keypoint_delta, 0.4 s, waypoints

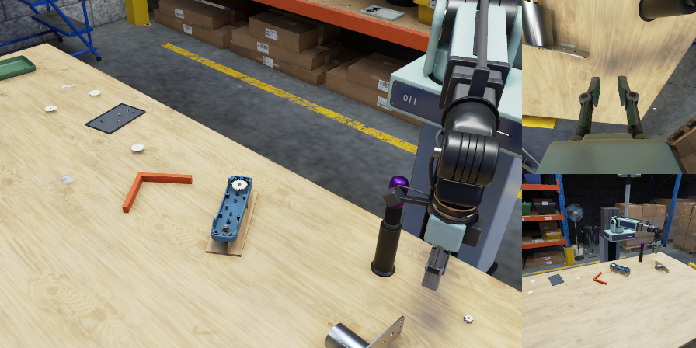R 287 631 604, 0 100 0, 52 0 85, 30. Base. Camera 753, 0 58 81, 100 0 0

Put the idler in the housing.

R633587481517501497486501500
